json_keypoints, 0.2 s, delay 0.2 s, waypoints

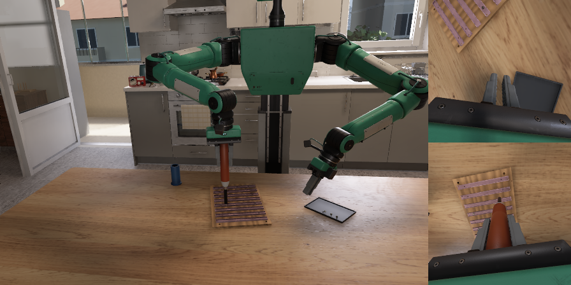R 644 -176 206, -1 0 -100, 20 -98 0, 29. L 582 110 77, 15 -47 -87, -73 54 -42, 10. Base. Camera 1617 -32 606, -93 -17 -32, -16 99 -4
{"right": {"points": [645.9, -176.3, 325.7, 639.3, -151.9, 205.8, 649.3, -200.1, 205.5]}, "left": {"points": [564.3, 166.8, 181.5, 570.9, 118.1, 70.9, 593.0, 101.8, 83.6]}, "base": [0.0, 0.0, 0.000]}

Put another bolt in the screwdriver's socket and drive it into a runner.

{"right": {"points": [654.4, -190.4, 311.1, 651.1, -180.4, 191.2, 655.2, -200.0, 191.1]}, "left": {"points": [606.5, 160.7, 189.4, 605.3, 160.4, 68.5, 615.7, 132.2, 72.2]}, "base": [-0.1, 0.1, 0.000]}
